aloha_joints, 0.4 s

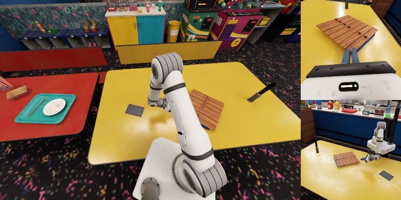R joints -45 53 117 -66 68 -22, 462 136 93, 39 -81 -44, -85 -50 17, 6. Torso joints 525. Base. Head 22 55. Camera -10 178 785, 53 22 -82, 38 -92 0
[-0.787, 0.917, 2.036, -1.159, 1.184, -0.382, 0.06, 0.525, 0.000, 0.000, 0.000, 0.391, 0.959]

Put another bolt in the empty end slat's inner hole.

[-0.685, 1.043, 2.041, -1.335, 1.301, -0.086, 0.00, 0.525, 0.000, 0.000, 0.000, 0.390, 0.958]
